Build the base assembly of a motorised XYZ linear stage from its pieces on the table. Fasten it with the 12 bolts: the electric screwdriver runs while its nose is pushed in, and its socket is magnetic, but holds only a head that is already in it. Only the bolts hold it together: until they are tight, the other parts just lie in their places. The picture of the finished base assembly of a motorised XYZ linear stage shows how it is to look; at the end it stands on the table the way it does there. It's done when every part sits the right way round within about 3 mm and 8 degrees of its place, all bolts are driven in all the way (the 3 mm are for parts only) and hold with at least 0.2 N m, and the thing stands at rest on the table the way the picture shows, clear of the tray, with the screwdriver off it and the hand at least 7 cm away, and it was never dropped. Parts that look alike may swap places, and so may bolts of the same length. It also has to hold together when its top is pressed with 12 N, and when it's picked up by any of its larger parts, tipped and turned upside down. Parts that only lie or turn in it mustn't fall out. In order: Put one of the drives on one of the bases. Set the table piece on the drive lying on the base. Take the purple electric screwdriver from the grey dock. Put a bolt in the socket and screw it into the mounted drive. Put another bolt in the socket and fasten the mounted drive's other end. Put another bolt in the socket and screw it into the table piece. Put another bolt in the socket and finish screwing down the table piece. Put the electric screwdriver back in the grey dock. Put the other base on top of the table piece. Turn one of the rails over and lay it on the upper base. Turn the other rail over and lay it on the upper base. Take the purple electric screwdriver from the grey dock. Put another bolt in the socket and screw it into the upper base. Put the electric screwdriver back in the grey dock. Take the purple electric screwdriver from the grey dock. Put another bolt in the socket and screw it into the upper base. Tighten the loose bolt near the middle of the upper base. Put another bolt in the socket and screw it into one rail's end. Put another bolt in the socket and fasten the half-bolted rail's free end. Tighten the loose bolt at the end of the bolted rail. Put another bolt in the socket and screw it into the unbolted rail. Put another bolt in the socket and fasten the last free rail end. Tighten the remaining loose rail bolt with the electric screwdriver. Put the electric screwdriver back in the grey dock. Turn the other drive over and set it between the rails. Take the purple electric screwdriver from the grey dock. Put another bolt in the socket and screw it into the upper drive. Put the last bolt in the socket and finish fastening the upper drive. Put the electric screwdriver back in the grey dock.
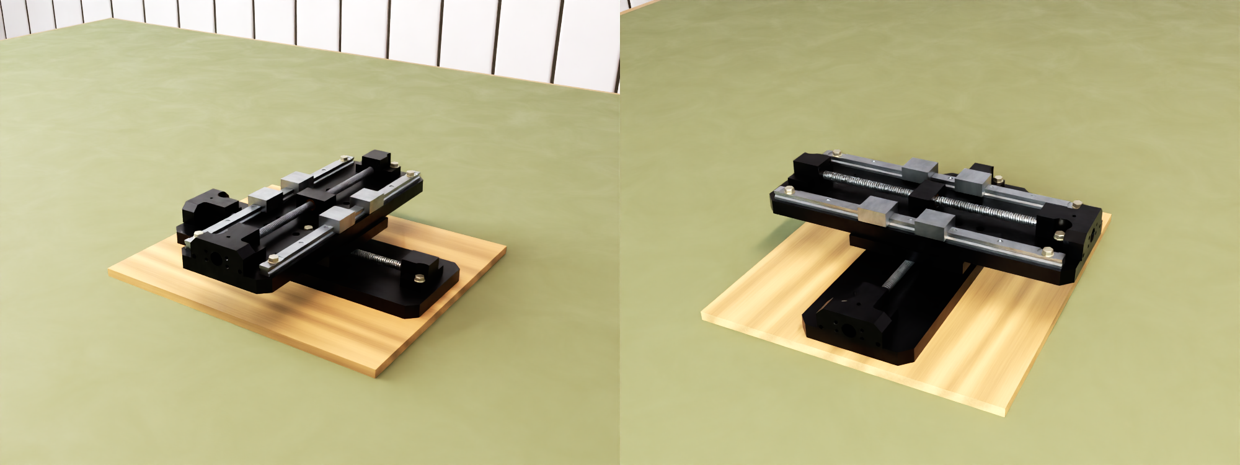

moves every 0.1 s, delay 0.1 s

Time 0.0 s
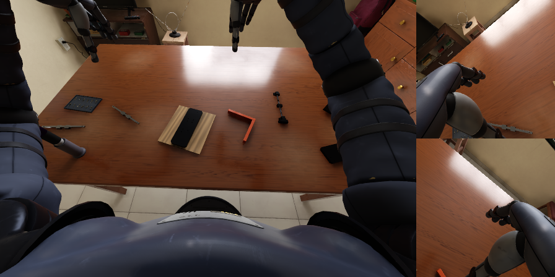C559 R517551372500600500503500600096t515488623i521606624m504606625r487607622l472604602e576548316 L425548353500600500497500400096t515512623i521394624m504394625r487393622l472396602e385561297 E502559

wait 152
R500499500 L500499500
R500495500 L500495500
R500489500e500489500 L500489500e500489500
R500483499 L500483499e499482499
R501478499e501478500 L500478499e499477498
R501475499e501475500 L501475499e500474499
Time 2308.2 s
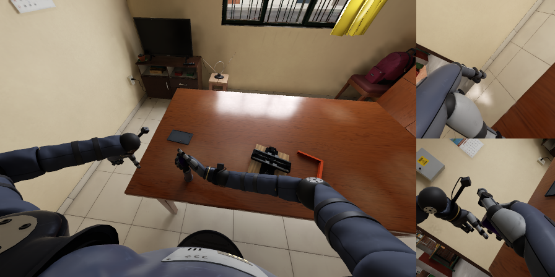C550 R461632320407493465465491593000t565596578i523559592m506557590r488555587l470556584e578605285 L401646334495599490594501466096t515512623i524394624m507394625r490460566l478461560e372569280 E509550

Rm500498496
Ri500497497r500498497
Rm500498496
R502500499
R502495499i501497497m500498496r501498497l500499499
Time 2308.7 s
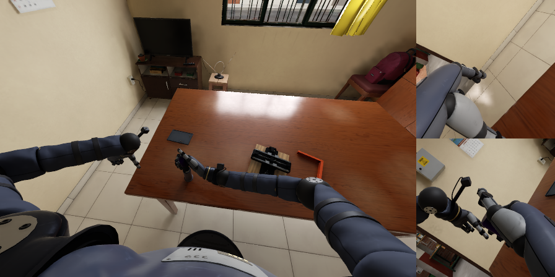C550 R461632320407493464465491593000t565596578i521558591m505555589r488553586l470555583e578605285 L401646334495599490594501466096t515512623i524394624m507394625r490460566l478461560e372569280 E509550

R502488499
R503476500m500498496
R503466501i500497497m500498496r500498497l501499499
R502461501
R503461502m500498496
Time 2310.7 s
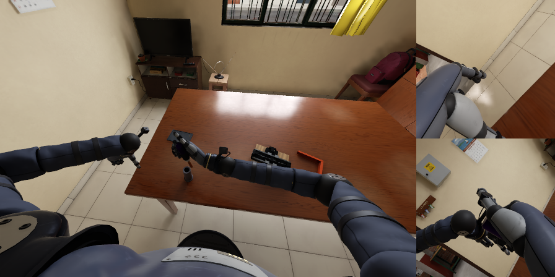C550 R462606320406495465466492594000t566595578i522549588m505546584r488545580l470551579e587599286 L401646334495599490594501466096t515512623i524394624m507394625r490460566l478461560e372569280 E509550

Ri500498496r500499497l500499499
Rm500499495r500499497
Ri500498496r500499497l501499499
Rm500499495r500499496l501499499
Ri500498496
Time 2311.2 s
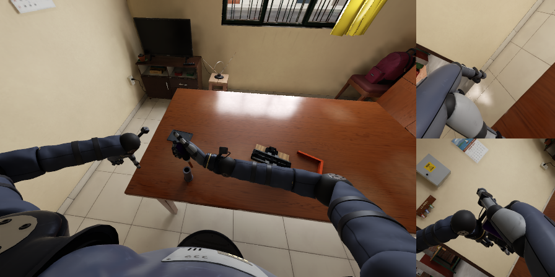C550 R462606320406494465466491594000t566595578i522547587m505544582r488542579l471550578e587599286 L401646334495599490594501466096t515512623i524394624m507394625r490460566l478461560e372569280 E509550

Ri500498495m500499495r500499496l500499499
hold
Rl500499499
Ri500498495m500499495r500499496l500499499
hold
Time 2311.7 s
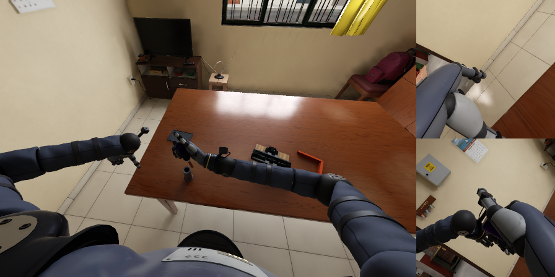C550 R462606320406494465466491594000t566596578i521545586m505543581r489541577l471548577e587599286 L401646334495599490594501466096t515512623i524394624m507394625r490460566l478461560e372569280 E509550

Rl500499499
Rm500500494r500500496
Ri500499495r500500496l500499499
Rm500500494
Ri500499495r500500496l500499499
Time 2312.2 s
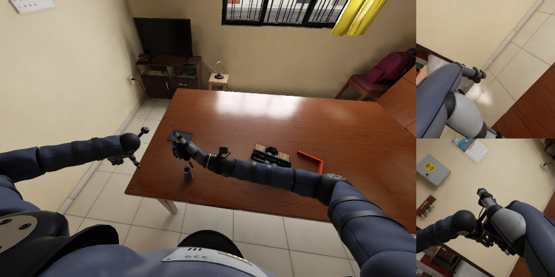C550 R462606320406494465466491594000t565596578i521544585m505541580r489539576l471547576e587599286 L401646334495599490594501466096t515512623i524394624m507394625r490460566l478461560e372569280 E509550

Rm500500494
Ri500499495r500500496l500499499
hold
Ri500499495m500500494r500500496l500499498
hold
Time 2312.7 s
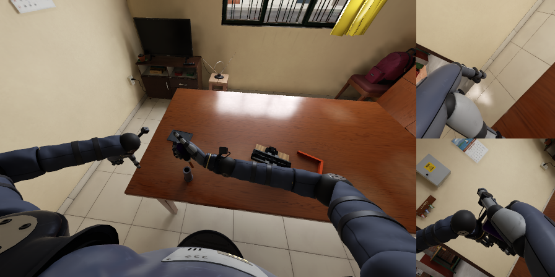C550 R462606320406494465466491594000t565596578i521543584m505540580r489539575l471546576e587599286 L401646334495599490594501466096t515512623i524394624m507394625r490460566l478461560e372569280 E509550

Ri500499495r500500496
hold
Rm500500494r500500496
Ri500499495
hold
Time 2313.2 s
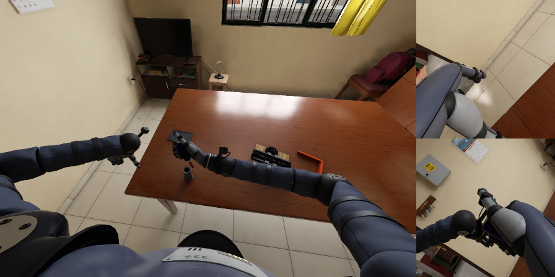C550 R462606320406494465466491594000t565596578i521542584m505540579r489538575l471545575e587599286 L401646334495599490594501466096t515512623i524394624m507394625r490460566l478461560e372569280 E509550

Rr500500496
R501499500500500499500
Rl500499498
Ri500499495r500500495
hold
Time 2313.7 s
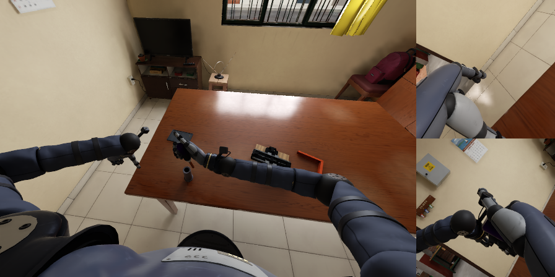C550 R462606320406495465466492594000t565596578i521542584m505539579r489538575l471545575e588599286 L401646334495599490594501466096t515512623i524394624m507394625r490460566l478461560e372569280 E509550

hold
hold
Rm500500494
hold
Ri501499495
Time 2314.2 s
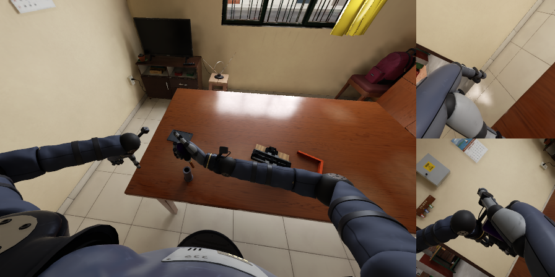C550 R462606320406495465466492594000t565596578i521541584m505539579r489537574l471544574e588599286 L401646334495599490594501466096t515512623i524394624m507394625r490460566l478461560e372569280 E509550

hold
hold
Ri500499494
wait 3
Rl500499498
hold
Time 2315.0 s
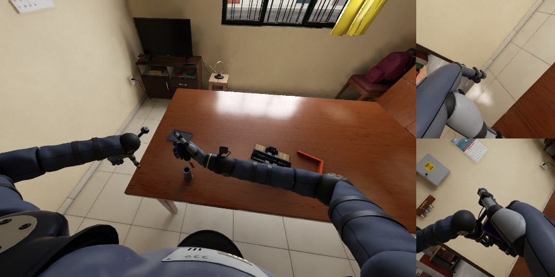C550 R462606320406495465466492594000t565596578i521541583m505538579r489537574l471544574e587599286 L401646334495599490594501466096t515512623i524394624m507394625r490460566l478461560e372569280 E509550

hold
Rm500500494r500500495
hold
hold
Ri500499494m500500494
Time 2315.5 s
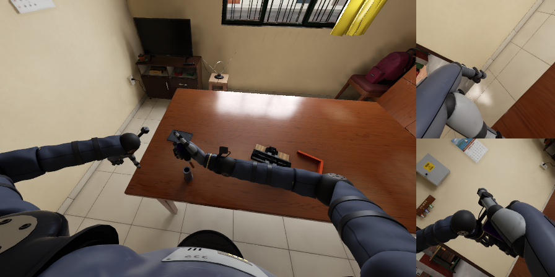C550 R462606320406495465466492594000t565596578i521540583m505538578r489536573l471543574e587599286 L401646334495599490594501466096t515512623i524394624m507394625r490460566l478461560e372569280 E509550

hold
hold
Rm500501494
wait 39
R500495500
R500488500
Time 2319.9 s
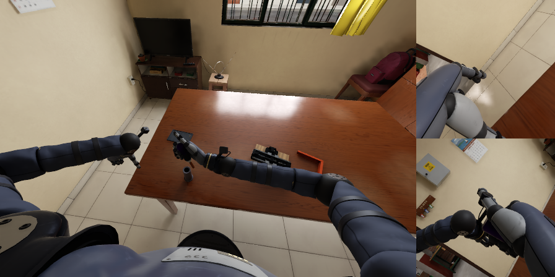C550 R462606320406495465466492594000t565596578i521540582m505537578r489536573l471543574e587599286 L401646334495599490594501466096t515512623i524394624m507394625r490460566l478461560e372569280 E509550

R500486500
R500490500
R500494500
hold
hold
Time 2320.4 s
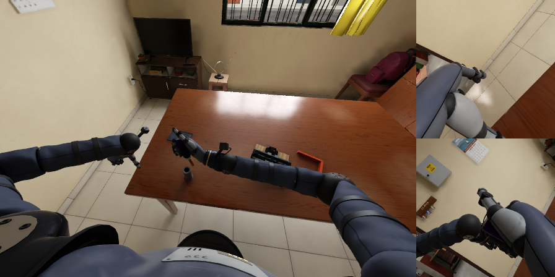C550 R462601320406495465466492594000t565596578i521540582m505537578r489536573l471543574e588598286 L401646334495599490594501466096t515512623i524394624m507394625r490460566l478461560e372569280 E509550

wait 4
R501499500 L501500500 B503500497
R504499501 L504500503500501500500 B512500488
R510500504500502500500 L511500509500503500500 B526499475
R517502508500505500500 L519500518500504500500e510505515 B539499461
R522502511500506500500 L524501522499505501500 B550498451
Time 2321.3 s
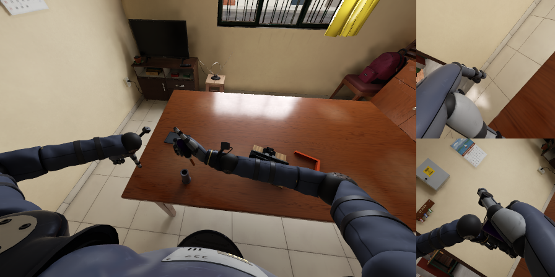C549 R464601321406495466467491594000t565596578i521540582m505537578r489536573l471543574e591598287 L403646337496600491593501464096t515512623i524394624m507394625r490460566l478461560e374570284 E509550

R520501508500505500500l501499498 L523501519499505501500 B558497444
R515500504500504499500 L519500513500504500500 B562497440
R510499501 L512499507500503500500 B560497441
R504498499501501500500 L504499502 B556497445
R498499498501500500500r500500495 L497499497501500500500 B548498453
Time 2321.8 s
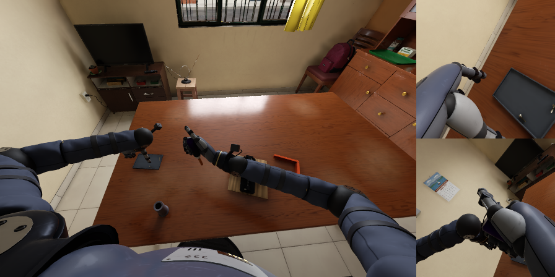C550 R471601323403495474475492596000t565596578i521540582m505537578r489536573l472542573e595602277 L412647343494599490590501457096t515512623i524394624m507394625r490460566l478461560e378574288 E509550

R492498496500498500500 L491499491501498500500 B537498465
R486498493500496500500 L484499485500496500500 B523499477
R481497491501495500500i500499494 L478498480500494500500 B510499491
R478498490501494499500 L476498478501494499500
R482498491501495499500 L480498482501496499500
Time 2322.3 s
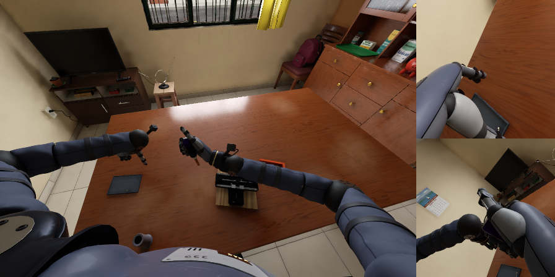C550 R466601321405494470470492595000t565596578i521539582m505537577r489535572l472542573e591600281 L406647338494599490592501461096t515512623i524394624m507394625r490460566l478461560e374572283 E509550

R490499496m500501494 L489500490500497500500
R497501501 L496501497
hold
R501499500500500499500
hold
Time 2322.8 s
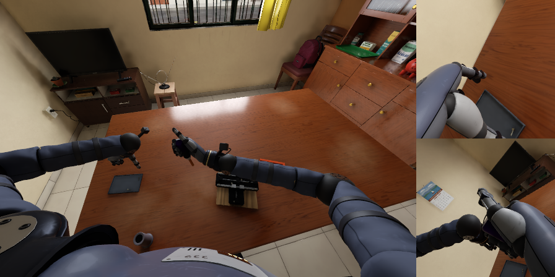C550 R461602320406495466466491594000t565596578i521539582m505537577r489535572l472542573e588598285 L401647334495599490594501466096t515512623i524394624m507394625r490460566l478461560e371569280 E509550

hold
hold
B500500500
hold
hold
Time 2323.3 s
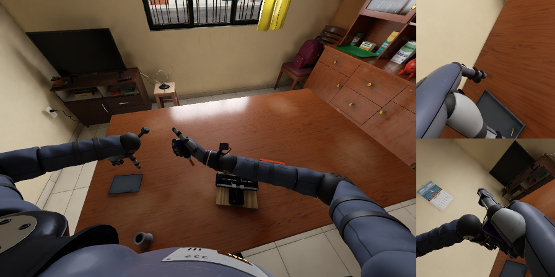C550 R462601320406495466466492594000t565596578i521539582m505537577r489535572l472542573e588598286 L401647334495599490594501466096t515512623i524394624m507394625r490460566l478461560e372569280 E509550

hold
hold
hold
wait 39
Lm499501500
Li498500500m499515500
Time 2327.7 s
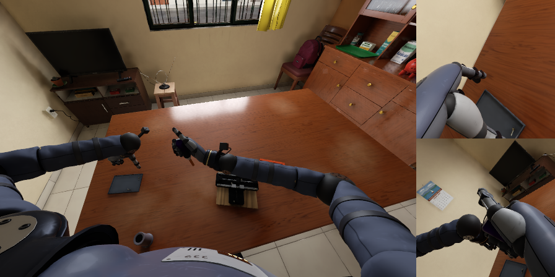C550 R462601320406495466466492594000t565596578i521539582m505537577r489535572l472542573e588598286 L401647334495599490594501466096t515512623i524394624m507394625r490460566l478461560e372569280 E509550

Li495500500m498544487
Li493500499m499557463
Li494500499m501541454
Lm501518468
Lm501504487
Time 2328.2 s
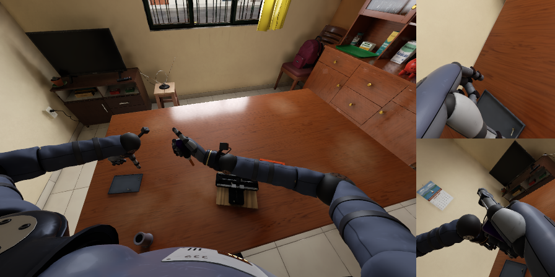C550 R462601320406495466466492594000t565596578i521539582m505537577r489535572l472542573e588598286 L401647334495599490594501466073t515513623i516395624m506454585r490460566l478461560e372569280 E509550

Lm500502493
hold
hold
Lm500500499
Lt500498501i500502501
R507499493503498505500 L499498497t500484502i500516501
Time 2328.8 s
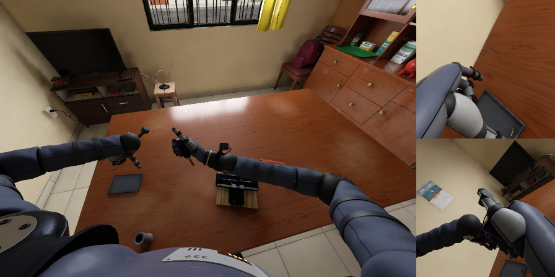C550 R462601320406495466466492594000t565596578i521539582m505537577r489535572l472542573e588598286 L401647334495599490594501466072t515512623i515395623m506457574r490460566l478461560e372569280 E509550

R519498482507495513500 L498496493502500499500t500483500i500518497
R528497475510493519500 L498497490t500486497i500515494
R530495472510492521500 L498501488503500499500t500492492i501513483
R529495473510491522500 L497507486504500499500t501489485i501511486
R527496475509491522500 L496511483504500498500t501490486i501510491
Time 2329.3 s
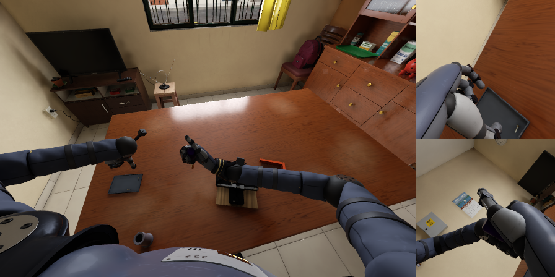C550 R473599309415475454462469587000t565596578i521539582m505537577r489535572l472542573e592597284 L400646330497600494594501466038t515492619i516421613m506457574r490460566l478461560e369567277 E509550

R524497476508491520500 L495512480505500497500t501489490i501510498
R522497477507492519500 L493513476506499497500t501489496i501512500
R517496481505494515500r500501495 L492515469508499497500t501489499i501512500
R511497487503496510500m500501494 L491516462510499496500t501491500i501505500
R506498493502498505500 L491518462510500496500t500494500i500504500
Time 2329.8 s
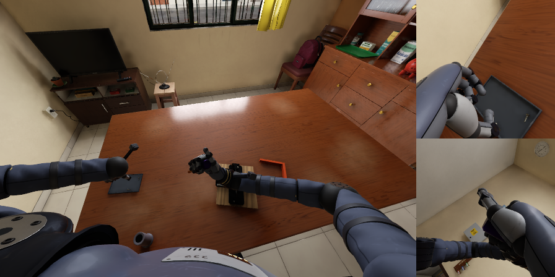C550 R486597297433456440465448578000t565596578i521539582m505537577r489535572l472542573e591602280 L397654317501600506594501467013t517474607i518437608m506457574r490460566l478461560e366564268 E509550

R502499497501499502500 L492520468508500496500t500494500i500502500
R501499500l500499498 L494518477506500497500t500500499i501503499
L496512485t501496496i502510495m500500498r500499498l501500498
L498506492502499499500t501489493i503515491m500500497r500500497
Rr500501495 Lt501487494i502514493m500500497l501500497
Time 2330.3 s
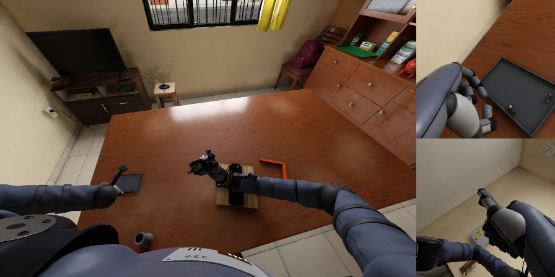C550 R487597296435455439466446577000t565596578i521539581m505537577r489535572l472541573e591603280 L394662305506598517594500467002t518467605i519444605m506457573r490460565l479461559e364560262 E509550

R500499499501500500500m500501494l500500498 L500500499500500500500t501492497i501505498m500500497r500500497
Lt499504504i498490505m500500503r500500502l500500502
Ri500499494 L500500500i498490505l500500502
R500500500r500501495
Rm500501494 Li499497501r499500502l500500501
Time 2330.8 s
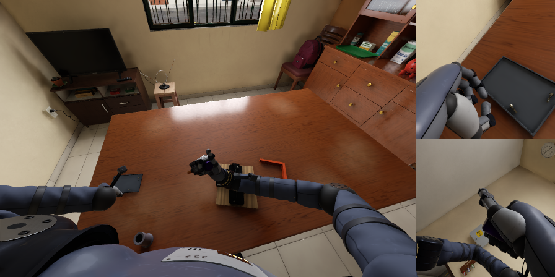C550 R487596296435455439466445577000t564597578i521538581m505536576r489534571l472541573e591603280 L394663304507598518595500468001t518465605i519441607m506457574r491460565l479461559e364560262 E509550

Lt500501501
Rr500501495l500500498 Lr500500501
Rm500501494
hold
Rl500500498
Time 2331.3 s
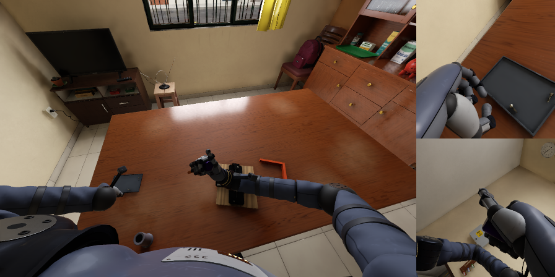C550 R487597296435455439466445577000t564597578i521538581m505536576r489534571l472540572e591603280 L394663304507598518595500468003t517466607i518440608m506457574r490460566l479461559e364560262 E509550

Rm500501493r500501495
hold
Rl500500498
Ri500500494
hold
Rl500500498
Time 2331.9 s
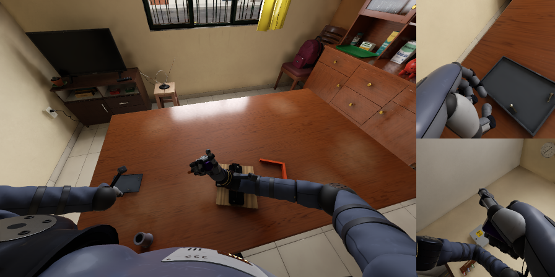C550 R487597296435455439466445577000t564597578i521537580m505535575r489534571l472540572e591603280 L394663304507598518595500468003t517466607i518440608m506457574r490460566l479461559e364560262 E509550

hold
Ri501500494
hold
hold
hold
hold
hold
Ri500500494
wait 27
L501499500t500504500i499496500
L503494500499499500500t499513500i498487500
L505489501498498499500t498517503i497480504
L507489502496496498500t497517510i497476515
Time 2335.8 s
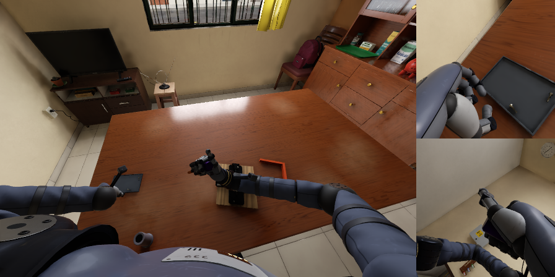C550 R487597296435455439466445577000t564597578i521537580m505535575r489533570l472540572e591603280 L394662304507598517595499468010t517471607i518435608m506457574r490460566l479461559e364560262 E509550

L511493502495495497500t499518516i499485516
L516496504494494495500t502514513
L520498506492493494500t503509507i501497504
L524500507490491492500t501503502i500497501
L526503507489490491500t500502501
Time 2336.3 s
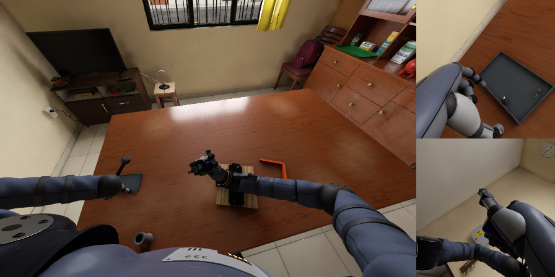C550 R487597296435455439466445577000t564597578i521537580m505535575r489533570l472540572e591603280 L400658306511599510597491477046t516495623i515412625m506457574r490460566l479461559e364561264 E509550

L520504505492492493500
L512504504495495496500t498501500
L506502502
hold
hold
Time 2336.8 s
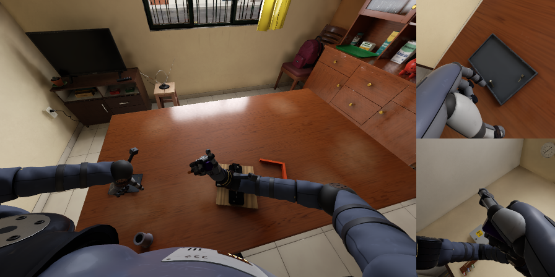C550 R487597296435455439466445577000t564597578i521537580m505535575r489533570l472540572e591603280 L411660308522597498597478492050t515498624i515409625m506457574r490460566l479461559e367567270 E509550

hold
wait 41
L500502499
L500509499
L500516500
L500515502e504506507
